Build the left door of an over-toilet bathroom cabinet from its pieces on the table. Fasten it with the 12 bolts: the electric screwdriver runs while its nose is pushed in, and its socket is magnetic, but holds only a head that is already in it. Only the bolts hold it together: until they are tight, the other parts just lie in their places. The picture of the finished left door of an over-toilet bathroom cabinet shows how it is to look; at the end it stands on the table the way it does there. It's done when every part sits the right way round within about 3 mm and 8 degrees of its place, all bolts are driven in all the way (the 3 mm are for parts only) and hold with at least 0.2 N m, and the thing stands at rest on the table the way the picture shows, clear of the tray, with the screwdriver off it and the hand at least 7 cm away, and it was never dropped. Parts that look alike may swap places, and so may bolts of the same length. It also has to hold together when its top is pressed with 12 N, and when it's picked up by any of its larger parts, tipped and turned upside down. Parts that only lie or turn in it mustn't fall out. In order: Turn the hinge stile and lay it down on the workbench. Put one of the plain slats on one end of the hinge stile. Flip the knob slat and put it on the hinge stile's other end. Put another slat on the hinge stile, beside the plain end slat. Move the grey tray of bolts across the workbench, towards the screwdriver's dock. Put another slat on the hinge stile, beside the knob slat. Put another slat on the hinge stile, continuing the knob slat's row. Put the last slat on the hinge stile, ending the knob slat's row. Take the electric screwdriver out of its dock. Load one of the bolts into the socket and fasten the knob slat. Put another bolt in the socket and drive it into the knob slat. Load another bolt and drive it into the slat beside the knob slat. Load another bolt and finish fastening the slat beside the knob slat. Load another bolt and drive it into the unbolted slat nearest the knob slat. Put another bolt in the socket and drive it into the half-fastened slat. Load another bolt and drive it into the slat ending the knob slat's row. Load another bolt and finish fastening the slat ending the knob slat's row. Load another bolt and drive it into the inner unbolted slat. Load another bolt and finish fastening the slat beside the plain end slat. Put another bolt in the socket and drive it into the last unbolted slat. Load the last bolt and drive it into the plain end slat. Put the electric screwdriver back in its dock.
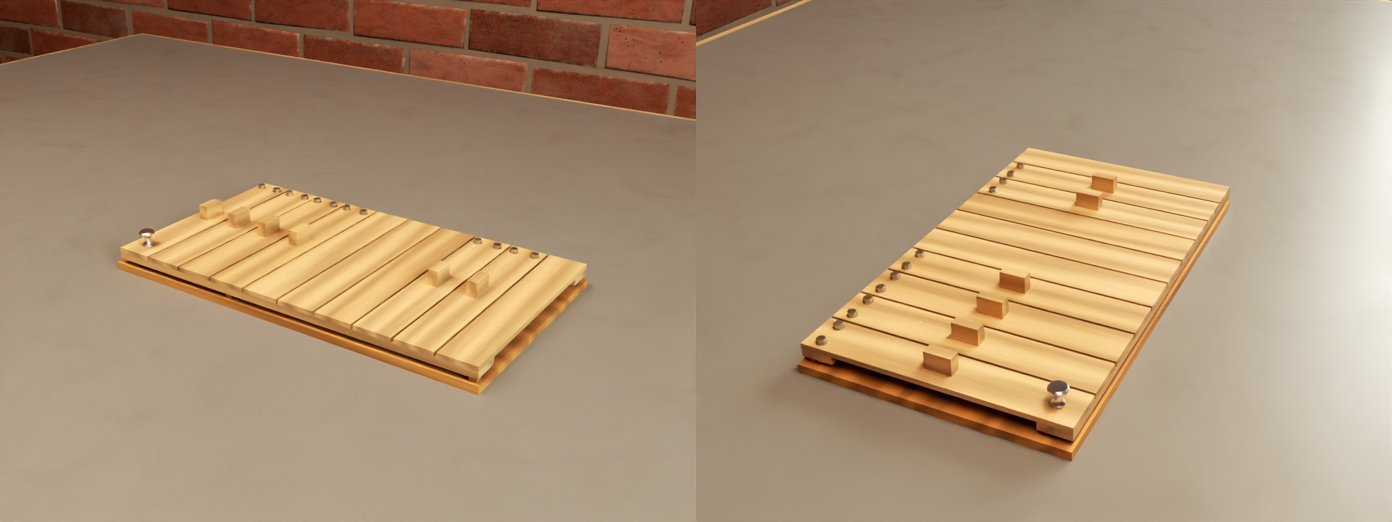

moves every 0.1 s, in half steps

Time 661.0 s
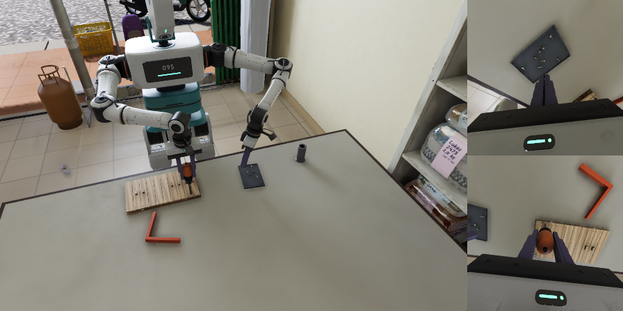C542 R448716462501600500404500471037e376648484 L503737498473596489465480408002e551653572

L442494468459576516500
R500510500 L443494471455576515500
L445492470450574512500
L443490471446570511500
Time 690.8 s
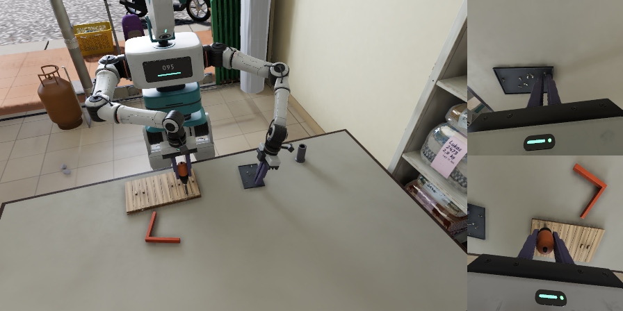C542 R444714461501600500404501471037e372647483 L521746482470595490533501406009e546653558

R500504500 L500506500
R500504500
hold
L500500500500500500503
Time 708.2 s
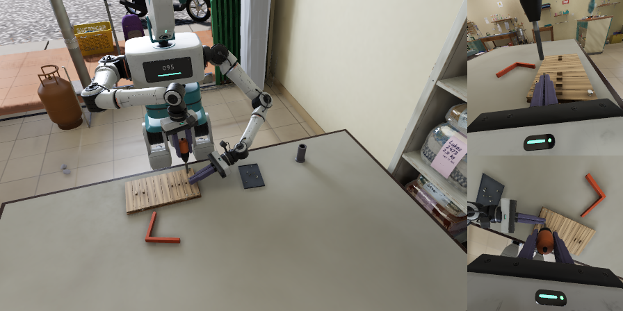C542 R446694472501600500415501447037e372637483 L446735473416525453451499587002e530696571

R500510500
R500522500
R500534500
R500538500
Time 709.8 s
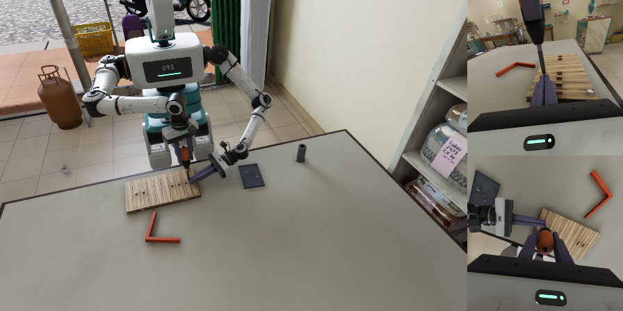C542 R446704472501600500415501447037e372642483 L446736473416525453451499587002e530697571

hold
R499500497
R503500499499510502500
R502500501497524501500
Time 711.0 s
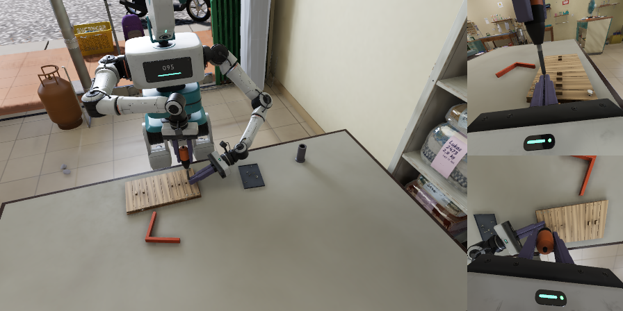C542 R445704472501600500400501503037e371642483 L446735473416525453451499587002e530697571

R500500500498534499500
R502500501500534500500
R501498503500534500500
R501498503499534502500
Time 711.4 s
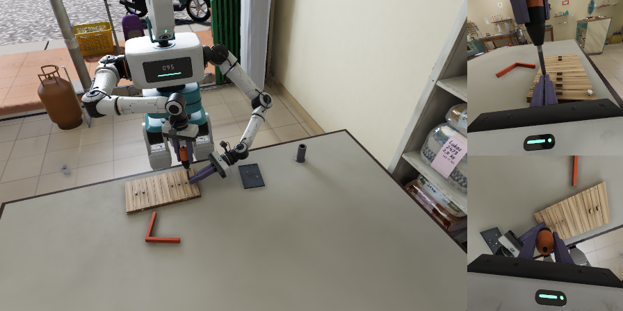C542 R446704472500600499404501529037e371642483 L446735473415525453451499587001e530697572

R499498502500534500500 L500498500
R498498499500534500500
R498498499500534500500
R500498500500532500500
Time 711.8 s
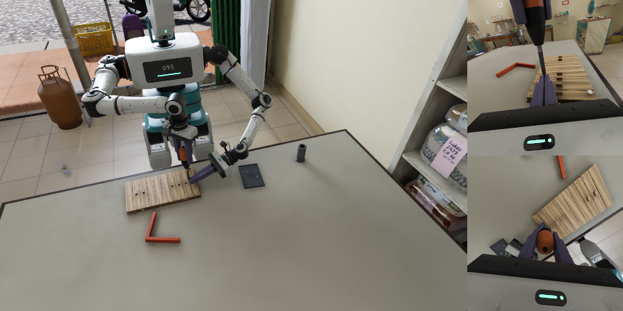C542 R445704472500600499415501553037e371642483 L446735473415525453451499587002e530697572

R500498500500522500500
R500498500500510500500
hold
hold
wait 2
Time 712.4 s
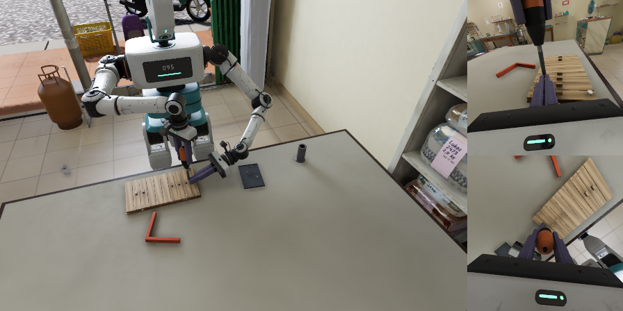C542 R445704472500600499419500559037e371642483 L446735473415525453451499587002e530697572

R500498500500496500500
R500498500500478500500
R502496501500460500500
R502496501500448500500
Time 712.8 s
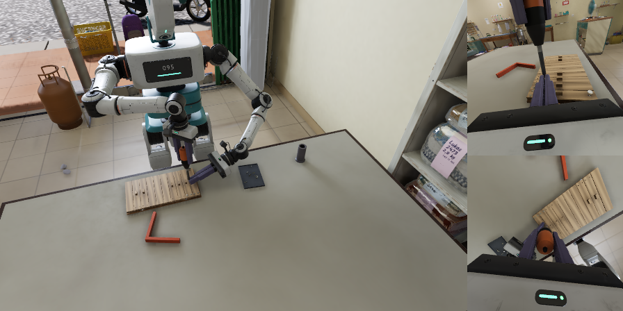C542 R445704472500600499409500541037e371642483 L446735473416525452451499587002e530697572

R502496501500440500500
R499498502500438500500
R499498502500444500500
R499498502500468500500
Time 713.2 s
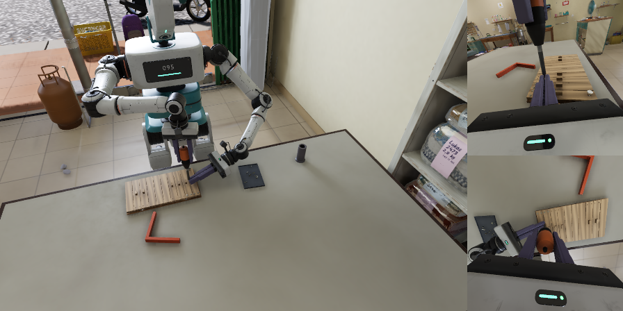C542 R446704472501600499400501503037e371642483 L446735473415525453451499587002e530697572

R500498500500490500500
hold
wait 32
L500502500500500500514
L500502500500500500508
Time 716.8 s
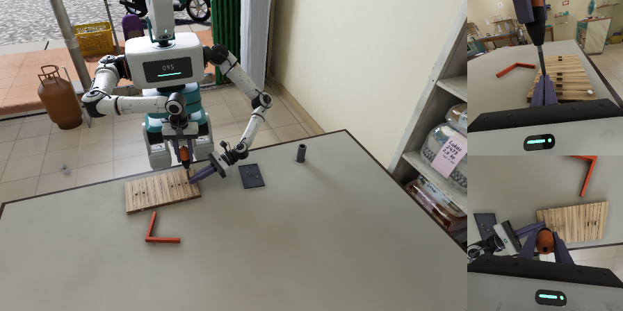C542 R446704472501600499400501498037e371642483 L446735473415525453451499587002e530697572

hold
hold
hold
hold
hold
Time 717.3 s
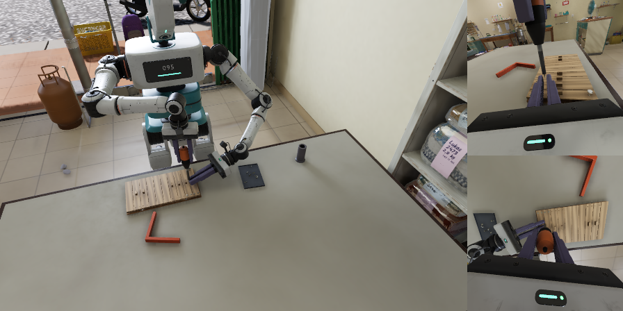C542 R446704472501600499400501498037e371642483 L446735473415525453451499587009e529697572

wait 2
L504498501
L509496506
R500496500500498500500 L516498509506498500500
R499496497 L523498511514496501500
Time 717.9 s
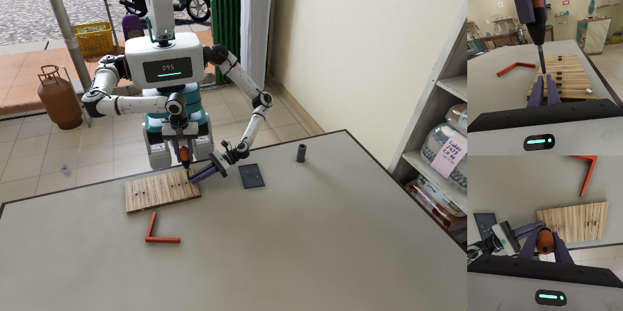C542 R446704472501600499400501498037e371642483 L448735474416525453450497587009e531696573

R494500487500492500500 L533498513528492505500
R490508477500484500500 L541500516545488507500
R486516464500478500500 L545500518561480509500
R483520457500474500500 L549500517574474510500e550414483
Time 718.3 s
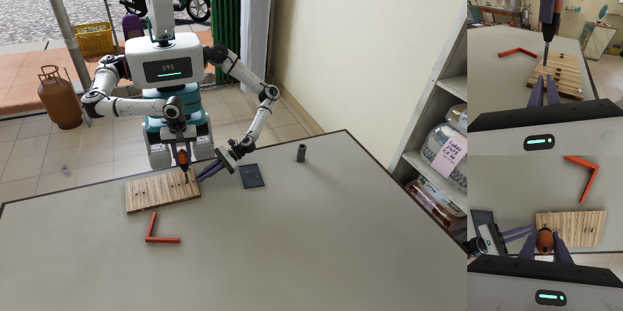C542 R444706467501600499401501487037e370643483 L456735478419537454443468575009e539686573

R482522458500476500500 L552500516580468510500
R484524465500480500500 L552498514581464508500
R489518478497488501500 L549500513579460508500
R496510490497494501500 L549500511575456506500
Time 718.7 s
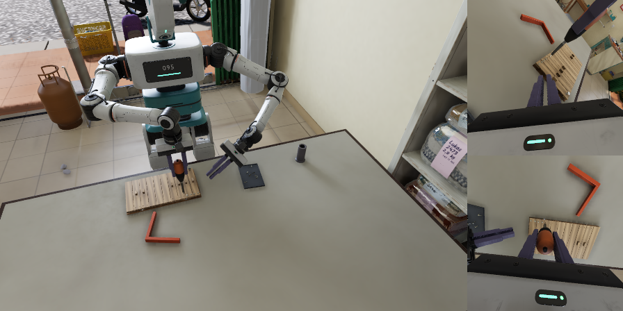C542 R441711460501600500404501472037e369645483 L468735480427557461432432527009e547667569

R499506497 L548498510573450505500
L547498506572446503500
R499500502 L545498505569444500500
L545500505565442498500
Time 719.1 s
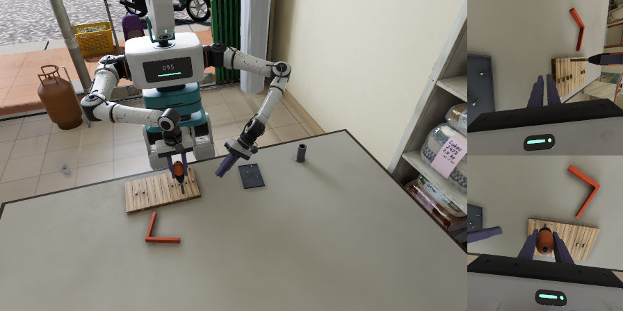C542 R440712460500600499404500471037e369646483 L478734482440574470437433461009e548653564

L548502504562438497500
L549502502559434493500
L549502500555432492500
L548504500553430491500
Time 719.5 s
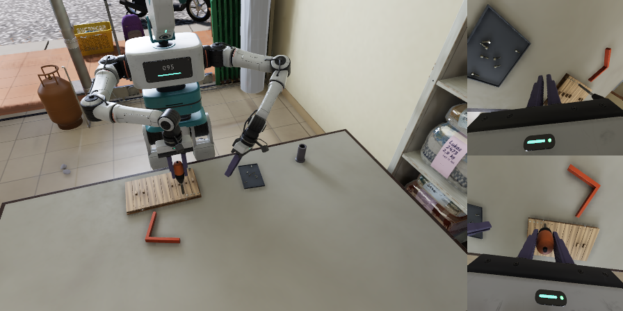C542 R440712460500600499404500471037e369646483 L489735483455587480467463413009e547644558

L550506498548430489500
L550508498542432487500e478466463
L548514500533442487500
L542518502523456490500
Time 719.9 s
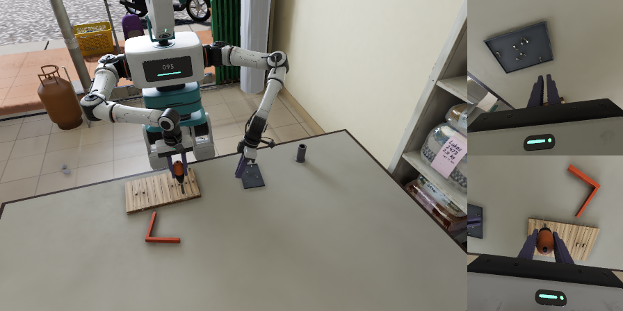C542 R440712460501600499404500471037e369645483 L500736482470595491513495401009e542638551

L531520504514474493500e496512494
L518516503506490496500
L509512504503496499500
L504506500
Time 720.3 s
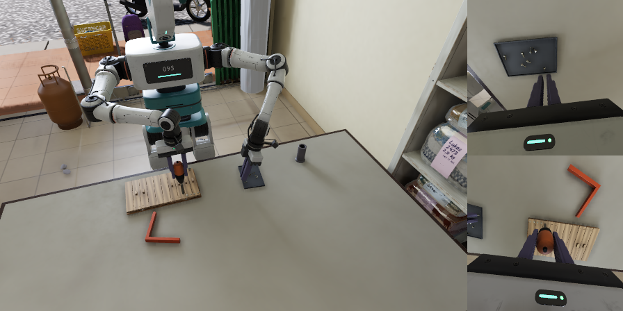C542 R440712460501600499404500471037e369646483 L505740483474596494526501403009e542640550

hold
hold
hold
hold
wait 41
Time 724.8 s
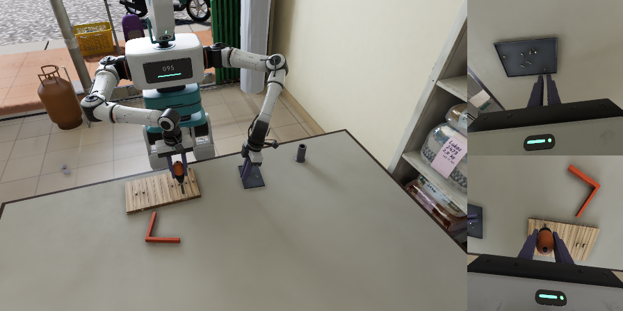C542 R440712460500600499404500471037e369646483 L505741483474596494526501403009e542640550

R500500500 L500502500498500506500
R499502502 L500504500497500512500
R499504502 L500506500496500522500
R500506500 L500508500492498531500
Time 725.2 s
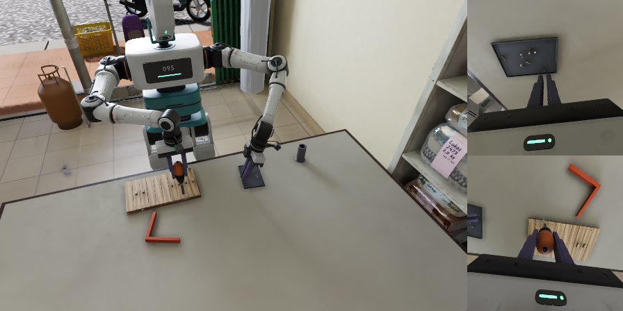C542 R440713460501600499404500471037e369647483 L505741483466594492525501403009e544643553

R502508501 L500510500490498537500
R502506501 L499510497490498537500
R501504498 L499510497491498527500
L500512500494498515500
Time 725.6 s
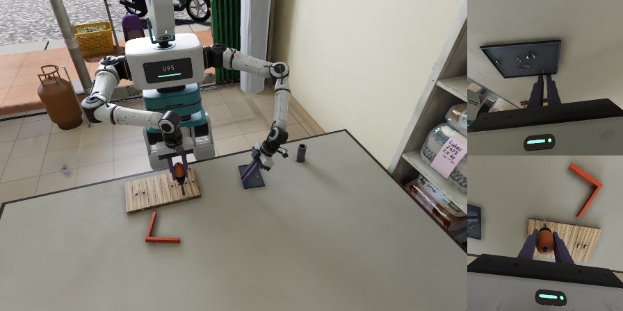C542 R441715460501600499404500471037e369648483 L505744483444582485527501404009e546653559

R500500500 L500512500
R500498500 L500510500499500502503
L498506499500500500503
L498502499500500500503
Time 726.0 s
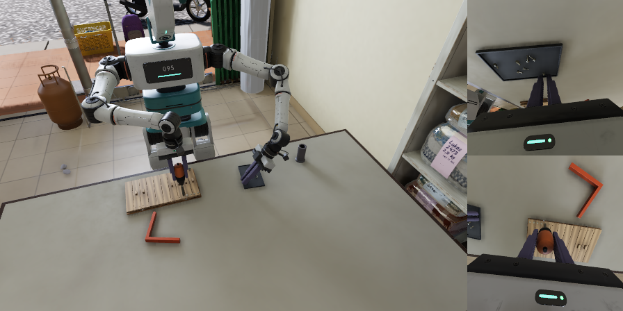C542 R441715460501600499404500471037e369648483 L505746483442580484527501404012e546655559

L500500500500500500495
hold
hold
hold
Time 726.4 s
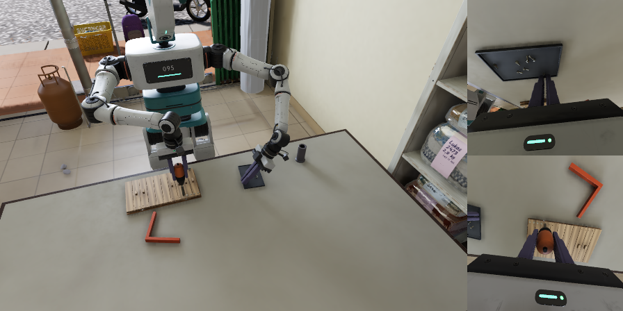C542 R441715460501600499404500471037e369648483 L505746483442580484527501404004e546656559

hold
hold
hold
hold
L502500501502500494500
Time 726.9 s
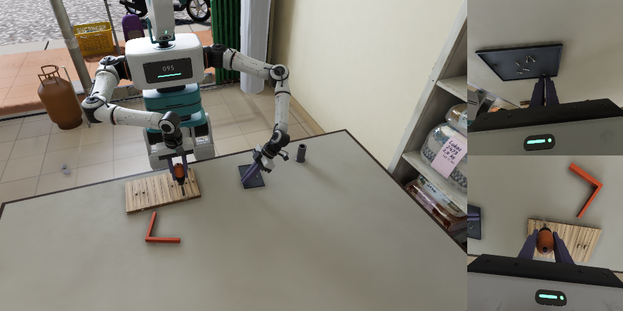C542 R441715460501600499404500471037e369648483 L505746483442580484527501404004e546656559

L504500501503500486500
L506502502504500478500
L509504504507500471500
L511504504511500466500
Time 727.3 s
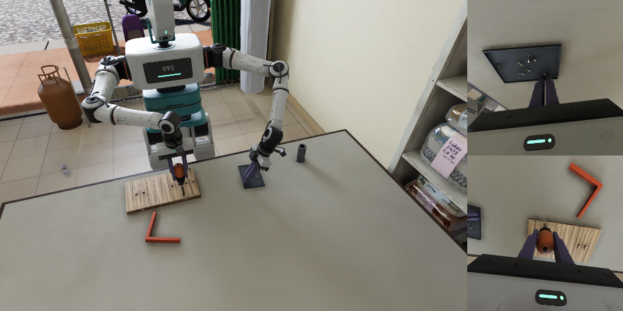C542 R441715460501600499404500471037e369648483 L507747483458590489527501404004e545650556

L512504503510500465500
L512504503510500465500
L513502505510500465500
L514502503510500470500e480484470
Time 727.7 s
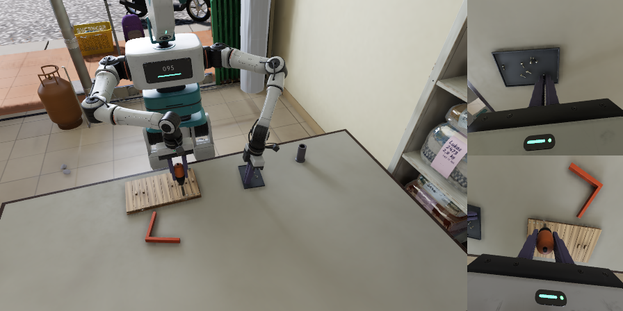C542 R441715460501600499404500471037e369648483 L509747484483598495527500404004e541642549

L510502502507500477500
R500498500500500500500 L504502501503500486500
hold
hold
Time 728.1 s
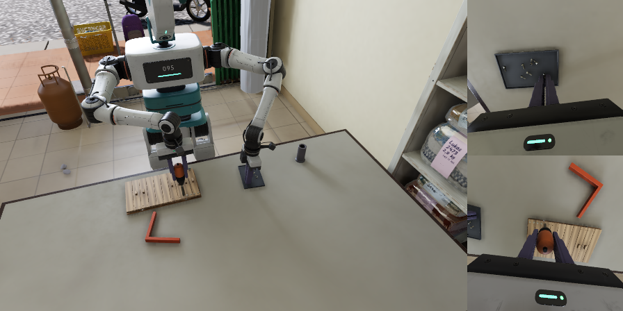C542 R440715460501600499404501471037e369648483 L510748484491600498527500404004e539641545

L497504501
hold
L498502499500500500495
hold
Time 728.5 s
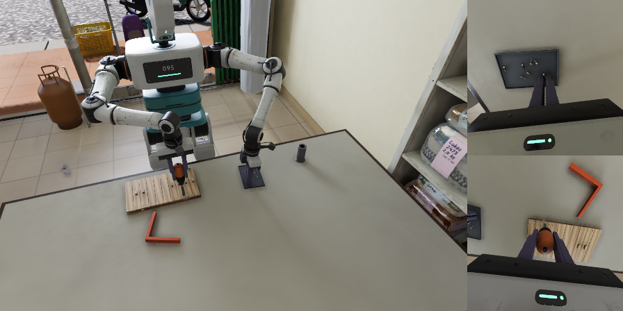C542 R440715460501600499404500471037e369648483 L510748484491600498527500404005e538641545

hold
hold
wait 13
R500502500 L500496500
R500504500 L500488500
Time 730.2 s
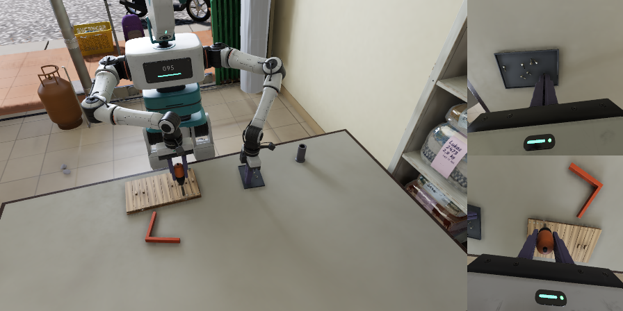C542 R441715460501600499404500471037e369648483 L510748484491600498527500404002e538641545

R500506500 L500476500
R500506500 L498466499500502500500
R500506500 L492464499499512504500
R500510500 L484470496495524507500
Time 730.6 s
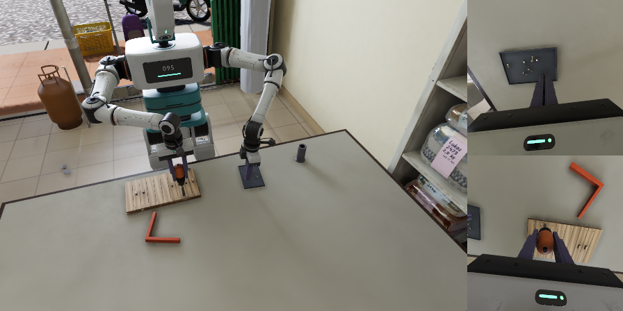C542 R441716460501600499404500471037e369648483 L509741484490599497524500403002e540638547

R500510500 L473478491488542513500
R500510500 L463484490483558517500
L453492488476570518500
L448494486468578520500
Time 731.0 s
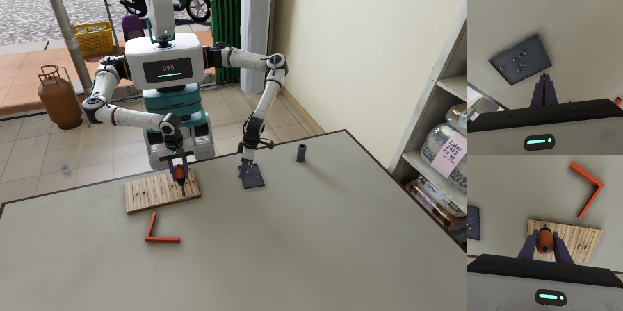C542 R441716460500600499404500471037e369648483 L501737482477597491483487402002e542641551

L444494484464580520500
L444494484461580517500
R500510500 L441494485455578515500
L441492487449576514500
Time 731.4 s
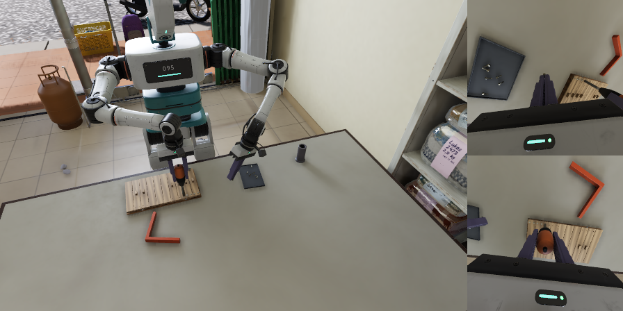C542 R441717460500600499404500471037e369648483 L489736478457589484435457437002e544649554

L442492490445574513500
L443490492444570512500
L441488492441568509500e500538515
R500510500 L441488492435564506500
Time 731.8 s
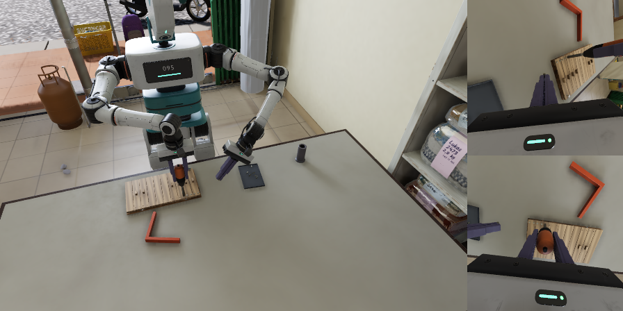C542 R441717460500600499404500471037e369648483 L476733476439576477422438500002e545658557

L440490493431560507500
L442490499429558506500
L442490499426554503500
R498508499 L442492499424548502500
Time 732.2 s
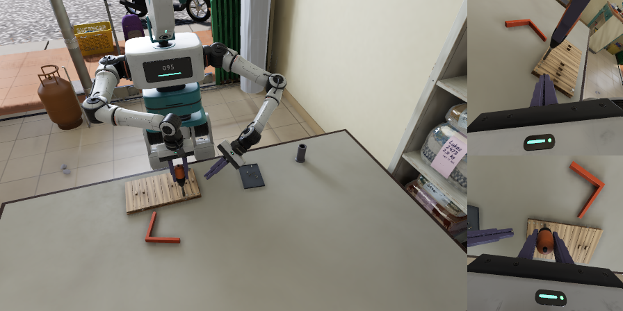C542 R441717460500600499404500471037e370648483 L463731476425559470438453563002e543669561

L442496499426542503500
L445500497433536501500
L445504493448526501500
L444510489466516499500
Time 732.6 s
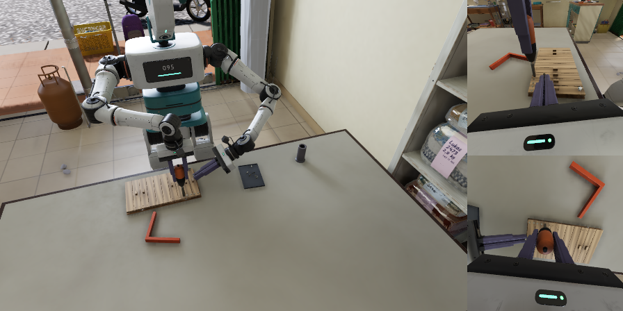C542 R441717460501600500404500471037e369648483 L450731475416542467460492591002e537683563

L445518482483508500500
R498510499 L445522480494502500500
L450526480
L459528484e472512472
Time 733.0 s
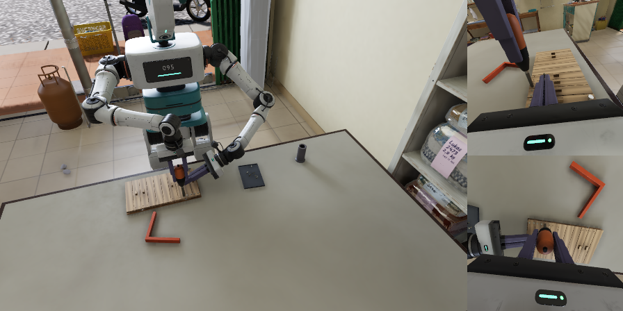C542 R441717460501600500404501471037e369648483 L438735471414539466463499593002e530689557

R500510500 L473524487
L484518491
L493514497
L500508500
